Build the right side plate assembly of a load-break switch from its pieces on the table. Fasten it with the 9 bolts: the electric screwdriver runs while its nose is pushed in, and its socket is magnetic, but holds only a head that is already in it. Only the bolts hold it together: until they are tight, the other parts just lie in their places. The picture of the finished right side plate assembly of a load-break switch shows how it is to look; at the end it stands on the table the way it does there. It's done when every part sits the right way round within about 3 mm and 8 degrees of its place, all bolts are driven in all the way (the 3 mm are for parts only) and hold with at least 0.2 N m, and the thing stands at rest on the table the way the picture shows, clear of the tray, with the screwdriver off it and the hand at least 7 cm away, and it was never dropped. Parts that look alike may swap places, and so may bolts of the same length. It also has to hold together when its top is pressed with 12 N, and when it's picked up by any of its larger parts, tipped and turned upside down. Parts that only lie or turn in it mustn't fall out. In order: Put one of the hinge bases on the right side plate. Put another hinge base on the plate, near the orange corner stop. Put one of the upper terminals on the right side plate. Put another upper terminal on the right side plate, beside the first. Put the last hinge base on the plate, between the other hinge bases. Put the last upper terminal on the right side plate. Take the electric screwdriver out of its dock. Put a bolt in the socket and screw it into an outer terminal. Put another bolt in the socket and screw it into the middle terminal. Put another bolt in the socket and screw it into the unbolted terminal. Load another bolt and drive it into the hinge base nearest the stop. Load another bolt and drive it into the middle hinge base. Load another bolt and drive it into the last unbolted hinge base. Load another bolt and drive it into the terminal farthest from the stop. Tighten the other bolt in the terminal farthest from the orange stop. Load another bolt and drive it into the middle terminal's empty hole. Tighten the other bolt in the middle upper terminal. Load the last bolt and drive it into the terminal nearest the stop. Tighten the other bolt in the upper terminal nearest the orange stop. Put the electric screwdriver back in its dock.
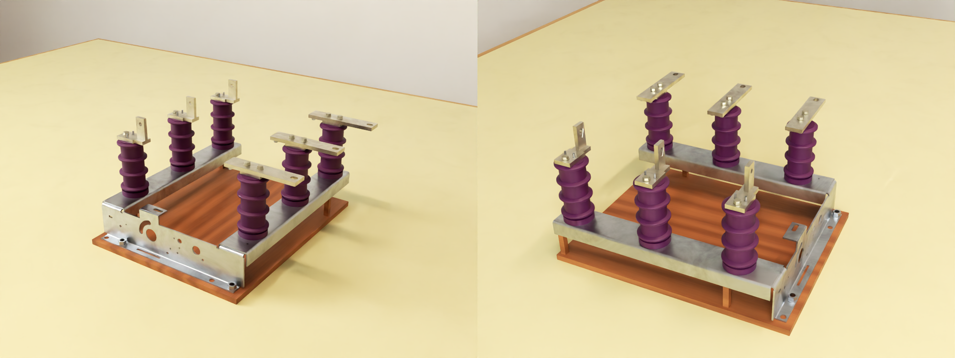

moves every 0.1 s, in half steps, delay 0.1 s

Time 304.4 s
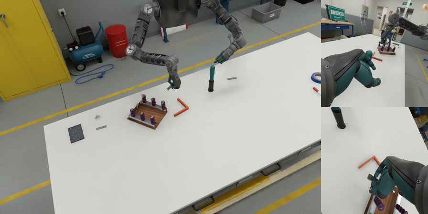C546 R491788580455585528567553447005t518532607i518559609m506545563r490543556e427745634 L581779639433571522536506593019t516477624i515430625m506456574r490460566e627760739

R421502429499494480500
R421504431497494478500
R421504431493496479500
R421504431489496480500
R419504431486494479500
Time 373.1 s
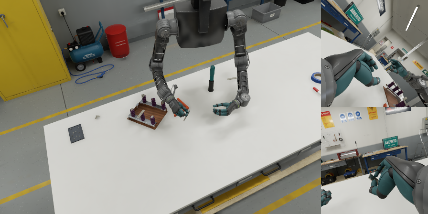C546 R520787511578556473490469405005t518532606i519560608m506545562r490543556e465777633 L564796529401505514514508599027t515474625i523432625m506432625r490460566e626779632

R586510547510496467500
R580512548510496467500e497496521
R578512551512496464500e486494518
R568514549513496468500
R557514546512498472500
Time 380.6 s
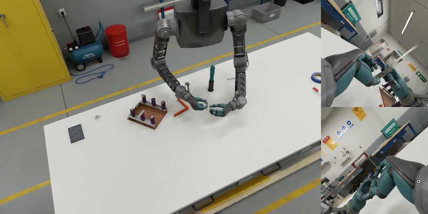C546 R552791531597518483484491402005t518533606i519560608m506545562r490543556e469777643 L557798530401497516516511598027t515474625i523432625m506432625r490460566e625779630

L480500503
L482500502
L486500501
L492500502
L496500501
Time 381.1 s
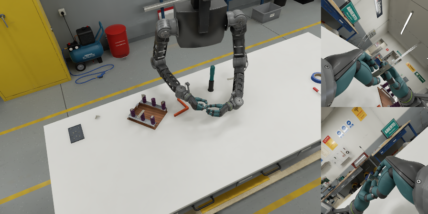C546 R552791531597518483484491402005t518533606i519560608m506545562r490543556e469777643 L553798530401496517516511598027t515474625i523432625m506432625r490460566e623779629

hold
hold
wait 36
L502500501
hold
hold
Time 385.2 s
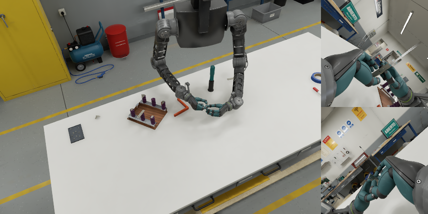C546 R552791531597518483484491402005t518533606i519560608m506545562r490543556e469777643 L553798531401496517516511598027t515474625i523432625m506432625r490460566e623779629

Lt500497500i500503500m500502500
Lt500494500i500505500m500505500
Lt500494500i500505500
Lt500495500i500505500m500505500
Lt500495500i500505500m500505500
Lt500497500m500505500
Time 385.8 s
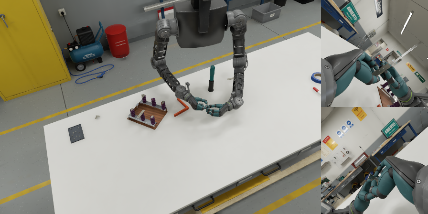C546 R552791531597518483484491402005t518533606i519560608m506545562r490543556e469777643 L553798531401496517516511598016t515468625i524437626m506437625r490460566e623779629

Lt500498499i500502499m500501499
Lt500493497i499504498m500502498r500500498
Lt501492497r500500497
Lm500503499
Lr500500497
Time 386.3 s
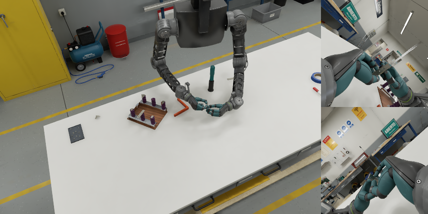C546 R552791531597518483484491402005t518532606i519560608m506545562r490543556e469777643 L553798531401496517516511598013t515467624i523439625m506439625r490460565e623779629

Lr500500497
hold
Lr500500497
Lr500499498
Lr500499498
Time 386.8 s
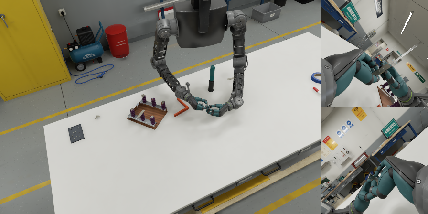C546 R552791531597518483484491402005t518532606i519560608m506545562r490543556e469777643 L553798531401496517516511598013t515467624i523439625m506439625r490460560e623779629

hold
Lr500499499
hold
Li500504499
Lt500493499
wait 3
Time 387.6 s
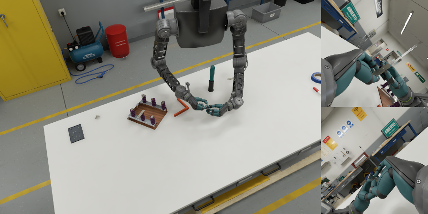C546 R552791531597518483484491402005t518532606i519560608m506545562r490543556e469777643 L553798531401496517516511598013t515467625i524439625m506439625r490458558e623779629

hold
hold
hold
hold
Lt501493498
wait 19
Rt500504498i501495498
Rt500501499i500498499
Rt500499500i500501500
Rt500496501i500503500
Rt500494501i500505500
Rt499492500i498509500m500499505r500498504
Rm500499506r500499505
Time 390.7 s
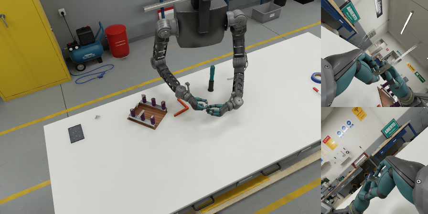C546 R552791531597518483484491402012t518528607i519564608m506545563r490543556e469777643 L553798531401496517516511598013t515467625i524439625m506439625r490458558e623779629

Rm500500506r500499505
Rm500500506r500499506
Rm500500505r500499505
Rm500499504r500499504
hold
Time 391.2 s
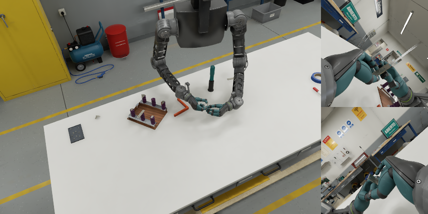C546 R552791531597518483484491402019t517523607i517570608m506544572r490540565e469777643 L553798531401496517516511598013t515467625i524439625m506439625r490458558e623779629

Rm500500501
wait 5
R496500501 Lt502493498
R490498502
R480496503
R464494505 L500500500t501493498
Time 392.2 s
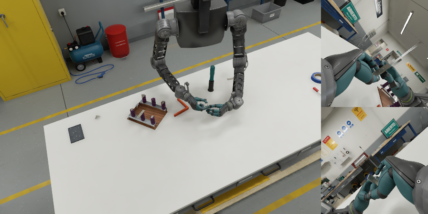C546 R551791531597518483484491402019t517523607i517570608m506544574r490540566e469777643 L553798531401496517516511598013t516467625i524439625m506439625r490458558e623779629

R454492507
R453492510
R457494509
R468496506
R482496502
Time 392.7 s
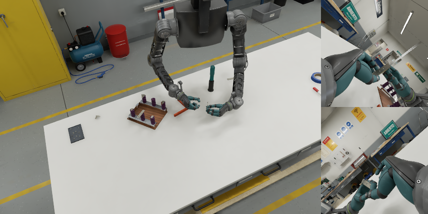C546 R539789533597518483484491402019t517523607i517570608m506544574r490540566e463774648 L553798531401496517516511598013t516467625i524439625m506439625r490458558e623779629

hold
R498500500
R500500500
Lt500493498
hold
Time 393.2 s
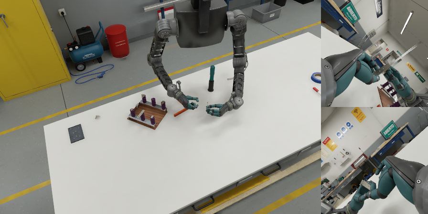C546 R537789534597518483484491402019t517523607i517570608m506544574r490540566e462773649 L553798531401496517516511598013t516467625i524439625m506439625r490458558e623779629

hold
Lt501493498
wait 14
Lt502493498
hold
hold
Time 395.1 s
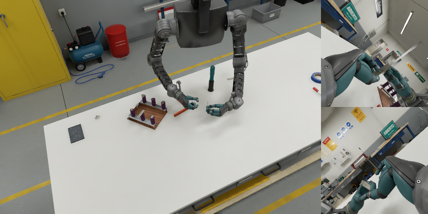C546 R537789534597518483484491402019t517523607i517570608m506544574r490540566e462773649 L553798531401496517516511598013t516467624i524439625m506439625r490458558e623779629

Lt501493498
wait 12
Lt500493498
hold
hold
Lt501493498
hold
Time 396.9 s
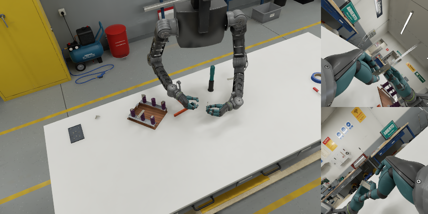C546 R537789534597518483484491402019t517523607i517570608m506544574r490540566e462773649 L553798531401496517516511598013t515467624i524439625m506439625r490458558e623779629

hold
hold
hold
hold
hold
hold
Li499504499
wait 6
Lm500504498
hold
hold
hold
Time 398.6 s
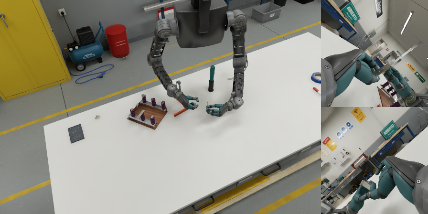C546 R537789534597518483484491402019t517523607i517570608m506544574r490540566e462773649 L553798531401496517516511598013t515467624i524439625m507439625r490458558e623779629

hold
hold
Lm499503499
hold
hold
Lm500503499
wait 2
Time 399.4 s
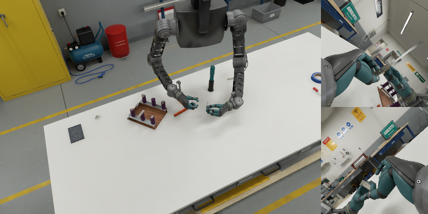C546 R537789534597518483484491402019t517523607i517570608m506544574r490540566e462773649 L553798531401496517516511598013t515467624i524439625m506439625r490458558e623779629

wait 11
R500496500 L500496500
R500490500 L500486500
R500482500 L500470500
R500470500 L500454500
R500460500 L500438500
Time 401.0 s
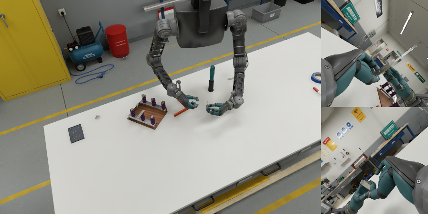C546 R537786534597518483484491402019t517523607i517570608m506544574r490540566e460773648 L553795531401496517516511598013t515467624i524439625m506439625r490458558e625779630

R500458500 L500426502
R500464500 L500422502
R502474500 L502430500e534490496
R502484500 L502444500
L502462500
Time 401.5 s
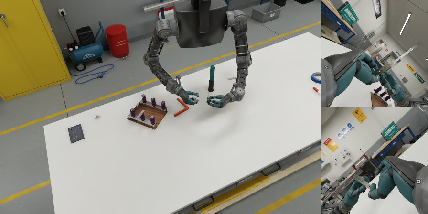C546 R537777534597518483484491402019t517523607i517570608m506544574r490540566e456772647 L553776531401496517516511598013t515467624i524439625m506439625r490458558e632777631

L500478500
hold
hold
hold
hold
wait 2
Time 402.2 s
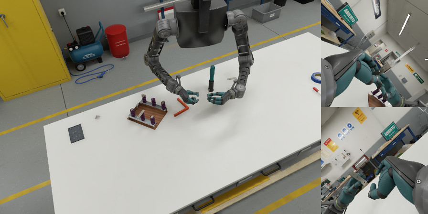C546 R538776533597518483484491402019t517523607i517570608m506544574r490540566e456772647 L553771531401496517516511598013t515467624i524439625m506439625r490458558e635776631

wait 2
B500500498
B500500492
B500500482
B500500470
B500500460
B500500451
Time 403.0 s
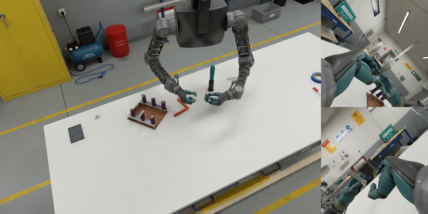C546 R532776534596518478479491403019t517523607i517570608m506544574r490540566e456772652 L547771531402496522521511597013t515467624i524439625m506439625r490458558e634776626

B500500442
B500500435
B500500430
B500500426
R500500500 B500500422
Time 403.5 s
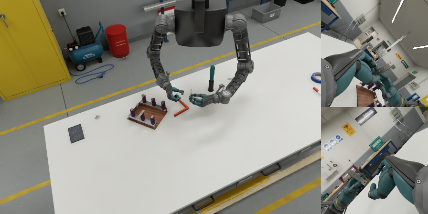C546 R508776540588518457458491410019t517523607i517570608m506544574r490540566e461772672 L522771533410496543542511590013t515467624i524439625m506439625r490458558e628776607

B500500421
B500500422
L500500500 B500500425
B500500428
B500500433
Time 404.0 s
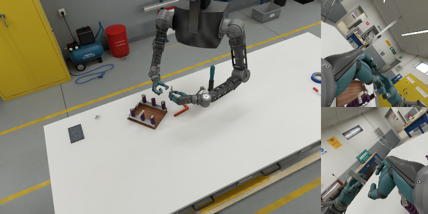C546 R480776556572518433433491426019t517523607i517570608m506544574r490540566e473772696 L491771546426496568567511574013t515467624i524439625m506439625r490458558e614776585

B500500439
B500500447
B500500457
B500500467
B500500477
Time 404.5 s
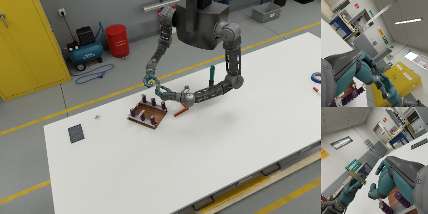C546 R462776573556518419419491442019t517523607i517570608m506544574r490540566e486772711 L471771560443496582581511557013t515467624i524439625m506439625r490458558e600776572

B500500487
hold
hold
hold
hold
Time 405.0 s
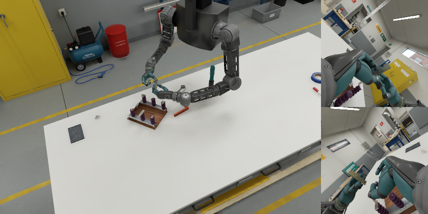C546 R459776577552518416416491446019t517523607i517570608m506544574r490540566e489772714 L468771564447496584584511554013t515467624i524439625m506439625r490458558e597776570

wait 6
Lt500493498
hold
hold
hold
hold
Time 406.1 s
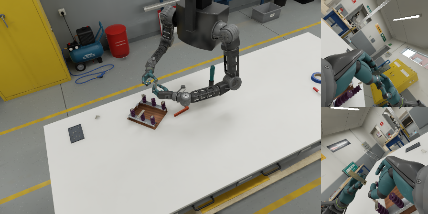C546 R459776577552518416416491446019t517523607i517570608m506544574r490540566e489772714 L468771564446496584584511554013t515467624i524439625m506439625r490458558e597776570

Lt501493498
hold
hold
Li499504499
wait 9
Lt502493499
hold
hold
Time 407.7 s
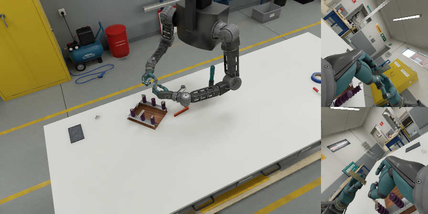C546 R459776577552518416416491446019t517523607i517570608m506544574r490540566e489772714 L468771564446496584584511554013t515467624i523439626m506439625r490458558e597776570

L500500500498500500500t501493498
L500500498496502499500
L499500494489506499500m500502499
L495502489481508498500
L494502485475510498500
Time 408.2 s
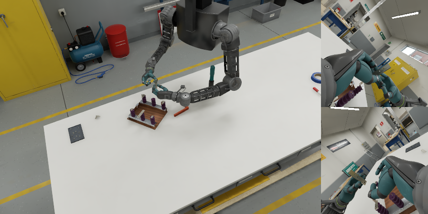C546 R459776577552518416416491446019t517523607i517570608m506544574r490540566e489772714 L468771563449501586585514551013t515467625i523439626m506439625r490458558e596776568

L494502483470514497500
L494502483467516498500m500503499
L491502482467516498500
L492504483466516496500
L494504483464514496500
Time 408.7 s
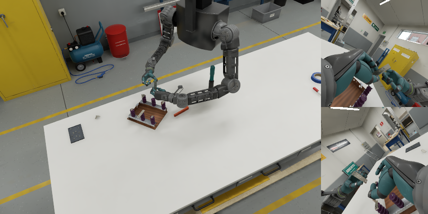C546 R459776577552518416416491446019t517523607i517570608m506544574r490540566e489772714 L466773559461528588591524533013t515467625i523439626m506439625r490458558e591771557

L493502481464514496500
L491504482466516496500t500493498
L491504480467516498500
L491504482467516498500
L491504482466516496500t501493498
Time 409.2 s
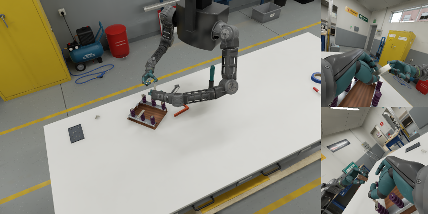C546 R459776577552518416416491446019t517523607i517570608m506544574r490540566e489772714 L464775553474556578595529510013t515467624i523439626m506439625r490458558e585765546

L491504480464514496500
L491506480465514498500
L491506480466516496500
L490508478466516496500
L490508476465516498500
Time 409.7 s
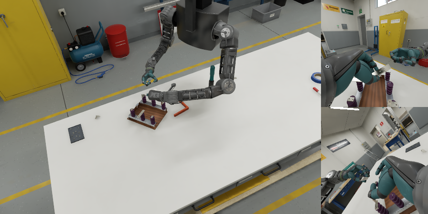C546 R459776577552518416416491446019t517523607i517570608m506544574r490540566e489772714 L462778547487580559596526487013t515467624i523439626m506439625r490458558e578758538

L492510475467516498500
L489510474466514496500
L488512470464514496500
L488516466465516498500
L486520460467516498500
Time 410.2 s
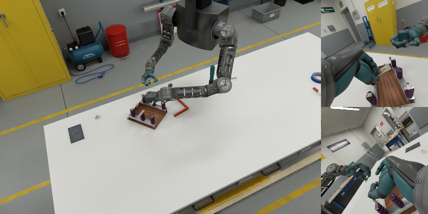C546 R459776577552518416416491446019t517523607i517570608m506544574r490540566e489772714 L460782538495595531593516466013t515467624i523439626m506439625r490458558e571751533

L484522452468514497500
L481528447470512497500
L483536447475510498500
L485540454481508498500
L491540465489504499500
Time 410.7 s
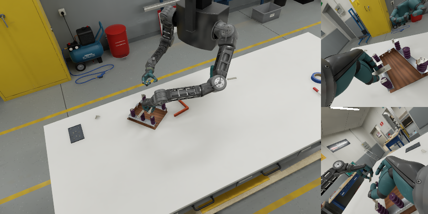C546 R459776577552518416416491446019t517523607i517570608m506544574r490540566e489772714 L456790524500600505588503453013t515467624i523439626m506439625r490458558e562746532

L495534479496502499500
L498526490
L498516499
hold
hold
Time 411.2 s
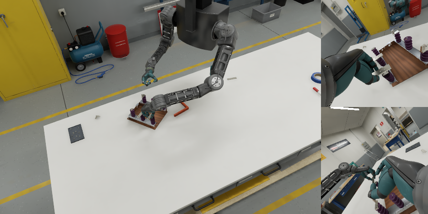C546 R459776577552518416416491446019t517523607i517570608m506544574r490540566e489772714 L454797520500600502587501451013t515467624i523439626m506439625r490458558e558745533

L502500500
hold
hold
hold
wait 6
Lt502493498
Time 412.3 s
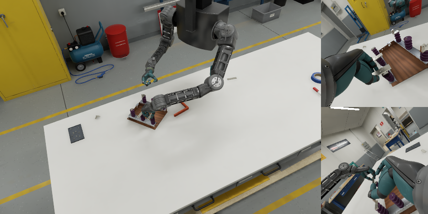C546 R459776577552518416416491446019t517523607i517570608m506544574r490540566e489772714 L455797520500600502587501451013t515467624i523439626m506439625r490458558e558745533

hold
Lt501493498
hold
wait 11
Lt500493498m500502499
hold
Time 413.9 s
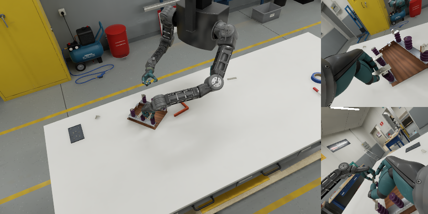C546 R459776577552518416416491446019t517523607i517570608m506544574r490540566e489772714 L455797520500600502587501451013t516467624i523439626m506439625r490458558e558745533

hold
hold
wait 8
Li500504499
hold
hold
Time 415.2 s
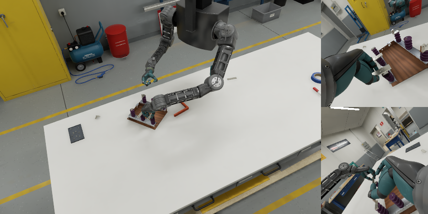C546 R459776577552518416416491446019t517523607i517570608m506544574r490540566e489772714 L455797520500600502587501451013t515467624i524439626m506439625r490458558e558745533

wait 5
Lt501494498
hold
hold
hold
hold
